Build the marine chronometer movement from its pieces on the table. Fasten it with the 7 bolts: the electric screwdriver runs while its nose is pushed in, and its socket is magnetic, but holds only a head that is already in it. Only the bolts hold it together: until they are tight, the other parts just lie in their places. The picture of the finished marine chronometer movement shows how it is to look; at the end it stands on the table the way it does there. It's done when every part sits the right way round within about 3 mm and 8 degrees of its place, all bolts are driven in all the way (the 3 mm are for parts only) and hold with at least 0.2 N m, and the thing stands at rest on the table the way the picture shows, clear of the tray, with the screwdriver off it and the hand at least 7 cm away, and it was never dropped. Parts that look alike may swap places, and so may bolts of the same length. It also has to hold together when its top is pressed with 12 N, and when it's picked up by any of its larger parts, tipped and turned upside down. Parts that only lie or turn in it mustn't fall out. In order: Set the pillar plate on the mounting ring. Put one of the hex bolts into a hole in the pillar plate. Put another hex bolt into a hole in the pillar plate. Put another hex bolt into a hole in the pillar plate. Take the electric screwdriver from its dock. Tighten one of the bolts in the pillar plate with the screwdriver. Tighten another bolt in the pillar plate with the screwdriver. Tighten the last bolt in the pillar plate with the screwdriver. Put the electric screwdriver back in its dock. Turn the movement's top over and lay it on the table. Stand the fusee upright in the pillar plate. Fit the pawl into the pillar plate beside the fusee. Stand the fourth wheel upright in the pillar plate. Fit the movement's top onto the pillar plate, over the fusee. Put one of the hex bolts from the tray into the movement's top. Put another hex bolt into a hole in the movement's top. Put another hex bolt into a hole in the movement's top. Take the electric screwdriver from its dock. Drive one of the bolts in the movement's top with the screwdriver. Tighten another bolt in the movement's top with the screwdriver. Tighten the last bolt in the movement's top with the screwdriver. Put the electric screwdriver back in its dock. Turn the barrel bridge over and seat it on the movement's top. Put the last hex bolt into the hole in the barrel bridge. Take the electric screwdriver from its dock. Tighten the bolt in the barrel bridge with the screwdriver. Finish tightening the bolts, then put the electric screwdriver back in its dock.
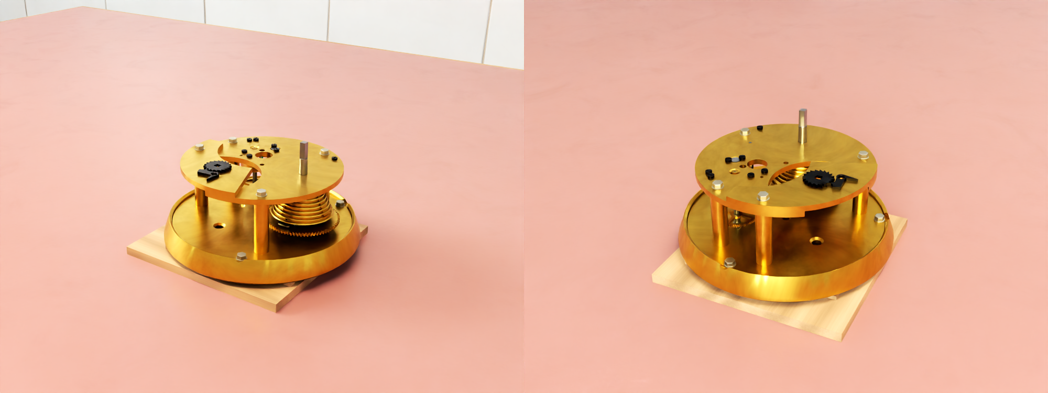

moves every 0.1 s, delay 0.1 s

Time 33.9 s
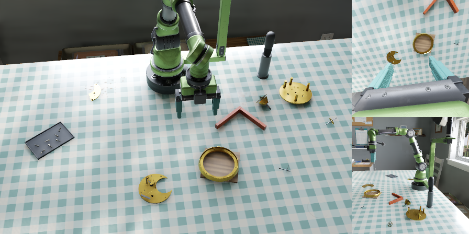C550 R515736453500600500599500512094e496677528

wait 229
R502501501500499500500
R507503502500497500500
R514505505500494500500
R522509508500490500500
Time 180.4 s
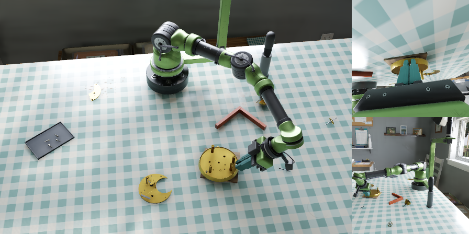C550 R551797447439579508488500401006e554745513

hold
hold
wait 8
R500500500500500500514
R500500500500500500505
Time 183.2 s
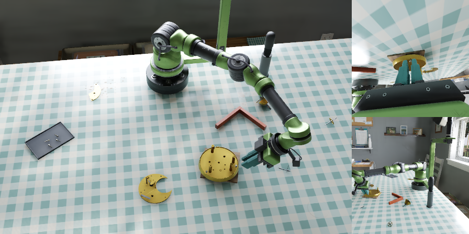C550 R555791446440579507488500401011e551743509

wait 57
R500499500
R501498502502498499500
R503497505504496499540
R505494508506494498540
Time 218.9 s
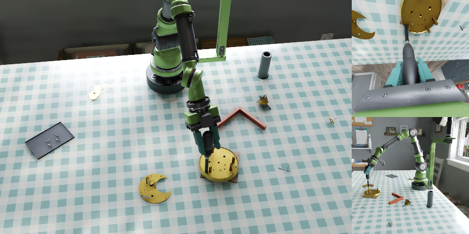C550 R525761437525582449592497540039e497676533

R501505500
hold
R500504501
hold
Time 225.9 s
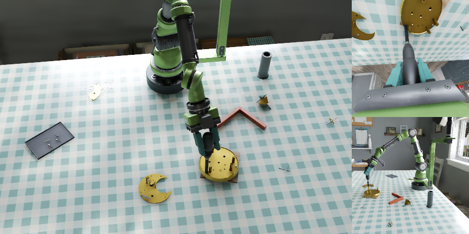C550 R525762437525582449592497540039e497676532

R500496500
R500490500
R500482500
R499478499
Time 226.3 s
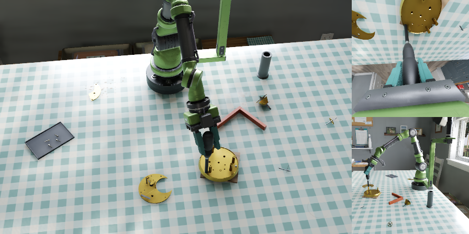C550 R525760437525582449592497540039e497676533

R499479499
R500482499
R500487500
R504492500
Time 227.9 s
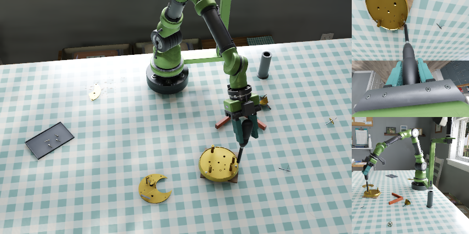C550 R553755442520583449592502540039e507677535

R499502501
hold
hold
hold
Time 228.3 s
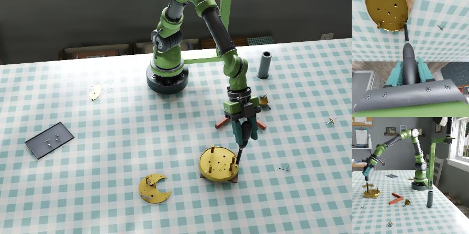C550 R553756442519584449592503540039e507677534

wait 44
R500501500
R500502500
R499504500
R499506500
R499506500
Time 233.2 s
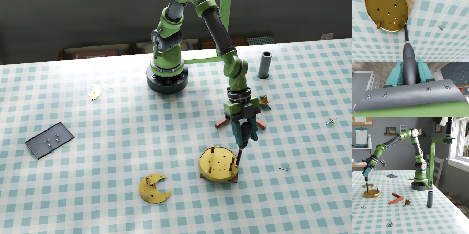C550 R553758442519584449592503540039e508677534

R499504500
R499503501
R500503501
R500503501
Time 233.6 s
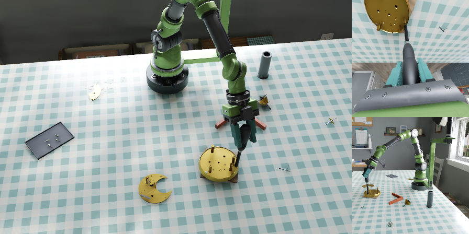C550 R552760442519584449592503540039e508677533

R500504501
R500505501
hold
R500505500
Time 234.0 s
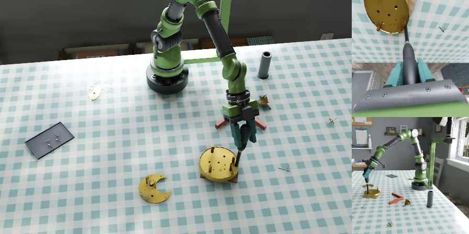C550 R552760442519583448592503540039e508677533

hold
hold
hold
hold
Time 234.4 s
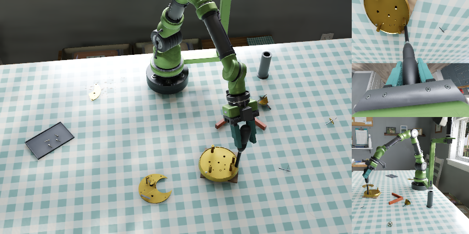C550 R552760442519584449592503540039e508678533

hold
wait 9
R500502501
R500501501
R500500501
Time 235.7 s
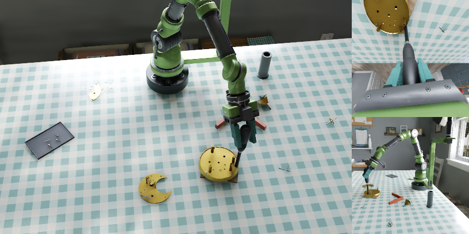C550 R552760442519583448592503540039e508678533

R500498500
R500497500
R500496500
R500497500
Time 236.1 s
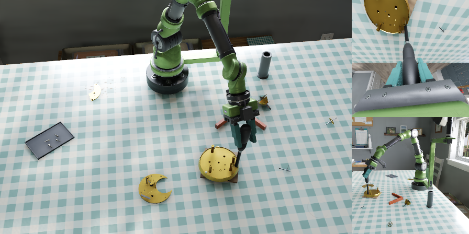C550 R552760442519584449592503540039e508677533

R500498500
hold
R500499501
hold
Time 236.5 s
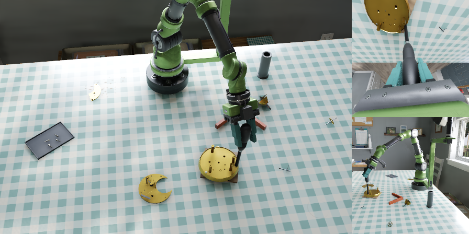C550 R552759442519583449592503540039e508677534

hold
R500500500
R500501500
R500501500
R500502500
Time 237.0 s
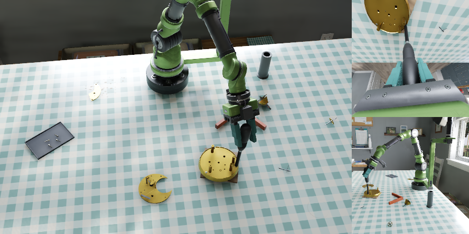C550 R552759442519584449592503540039e508677534

R500502501
R500502501
R500502501
R500503500
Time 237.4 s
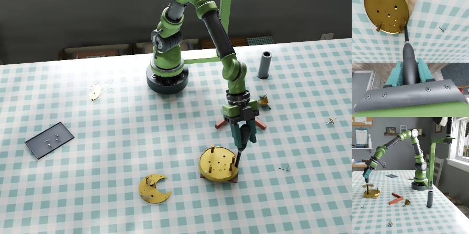C550 R552760442519583448592503540039e508677533

R500504500
hold
hold
hold
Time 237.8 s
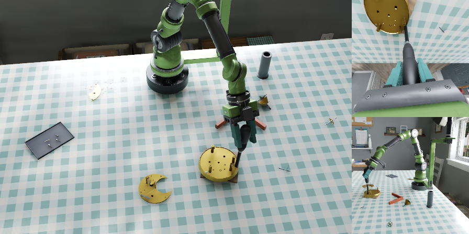C550 R552760442519583448592503540039e508678533

hold
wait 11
R501502500
R501501500
R501499500
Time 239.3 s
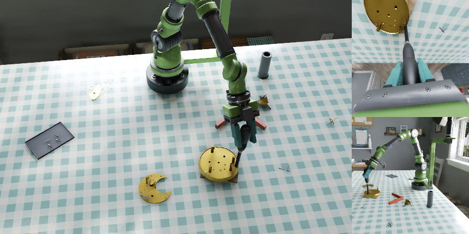C550 R553760442519584449592504540039e508678533

R500498500
R500497501
R500496501
R500497500
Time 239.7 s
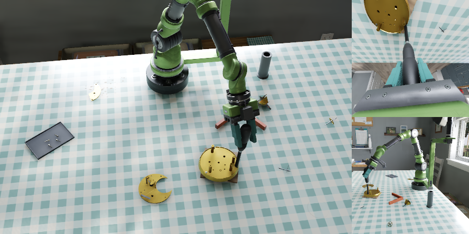C550 R553759442519583448592503540039e508677533

hold
hold
R499499500
hold
hold
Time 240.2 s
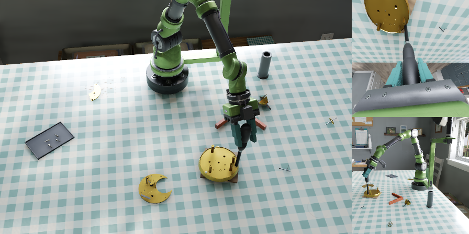C550 R552759442519584449592503540039e508677534

R499500500
R499501500
R500502500
R500502500
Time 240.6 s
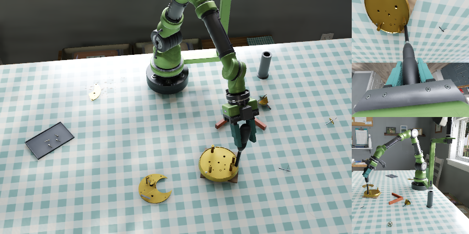C550 R552759442520584449592503540039e508677533

R499502500
hold
R499502501
R500503501
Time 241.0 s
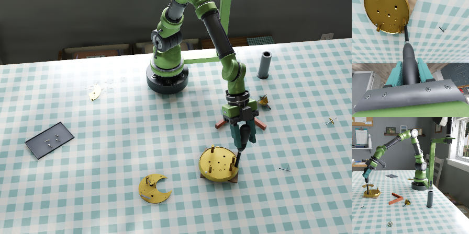C550 R552760442520583449592503540039e508677533

R500504500
hold
R499504500
hold
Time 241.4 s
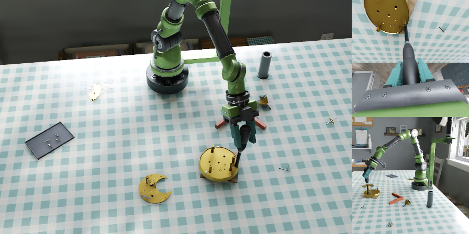C550 R552760442520583449592503540039e508678533

hold
hold
hold
hold
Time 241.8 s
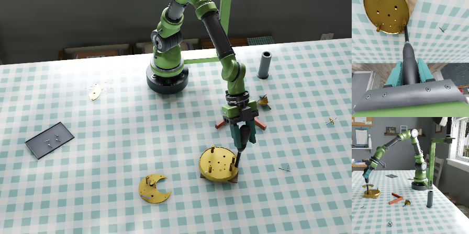C550 R552760442520583449592503540039e508677533

hold
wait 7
R500503500
hold
R500504500
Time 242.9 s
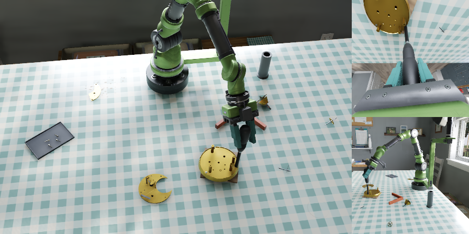C550 R552760442520583449592503540039e508678533

hold
R500504500
hold
R500505500
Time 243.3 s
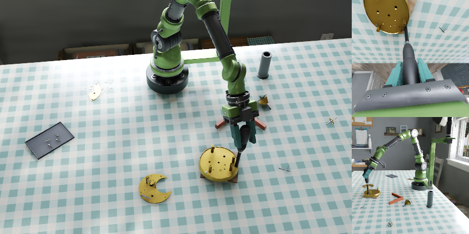C550 R552761442520584449592503540039e508678533

hold
R500505501
hold
hold
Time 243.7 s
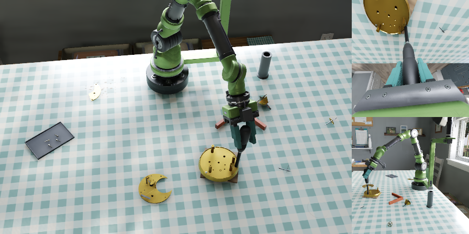C550 R552761442520583448592503540039e508678533

hold
hold
hold
hold
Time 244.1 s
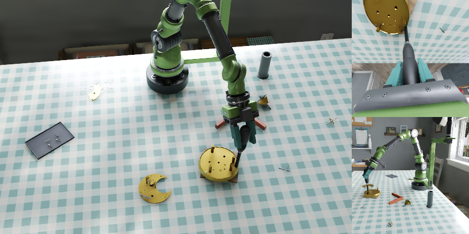C550 R552761442520583448592503540039e508678533

hold
hold
hold
hold
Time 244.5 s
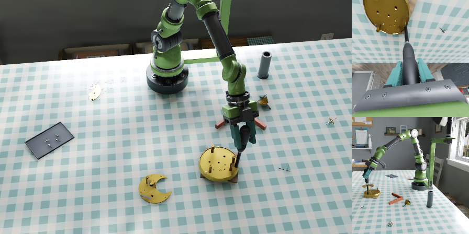C550 R552761442520583448592503540039e508678533

hold
hold
hold
hold
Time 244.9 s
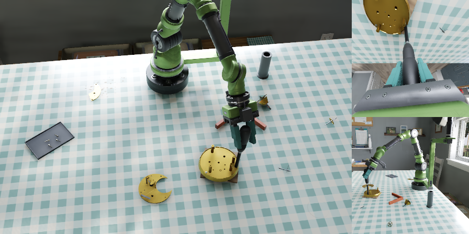C550 R552761442520583448592503540039e508678533

hold
hold
hold
hold
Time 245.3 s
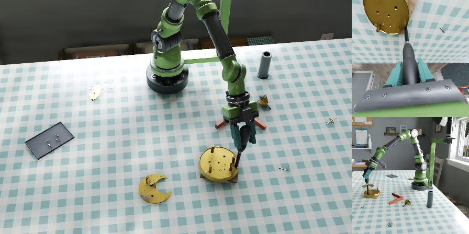C550 R552761442520583448592503540039e508678533

hold
hold
R500501501
R500500501
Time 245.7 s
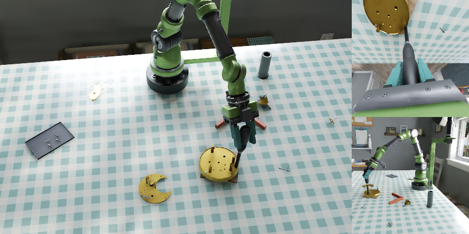C550 R552761442520583448592503540039e508678533

hold
R500501501
hold
hold
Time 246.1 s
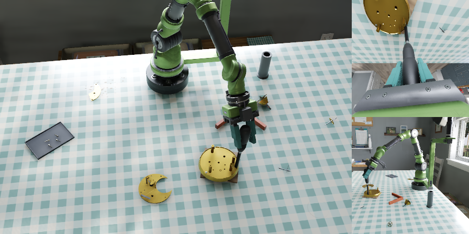C550 R552761442520583448592503540039e508678533

hold
hold
hold
hold
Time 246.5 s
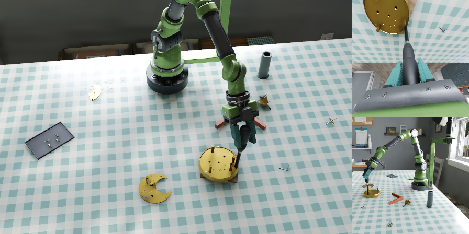C550 R552761442520583448592503540039e508678533

hold
R500502500
R500503500
R500504500
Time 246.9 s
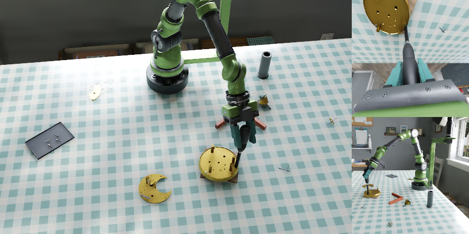C550 R552761442520583448592503540039e508678533

R500505500
hold
R500504500
R499504501
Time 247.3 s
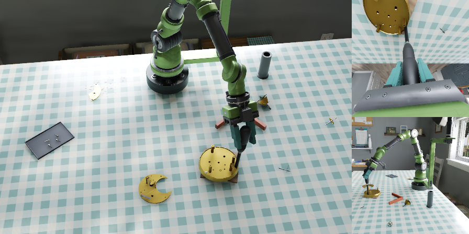C550 R552762442519583448592503540039e508678533

hold
R500504500
hold
R500504500
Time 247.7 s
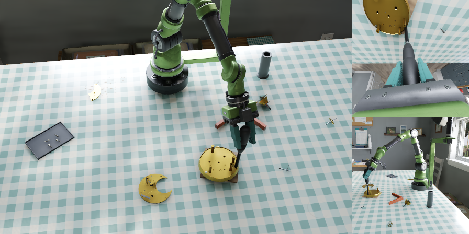C550 R552762442520583448592503540039e508678533

hold
R500504501
hold
R500504500
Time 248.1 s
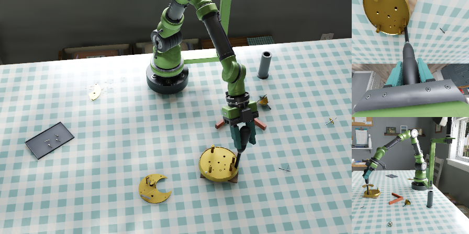C550 R552762442520583448592503540039e508678533

hold
hold
hold
hold
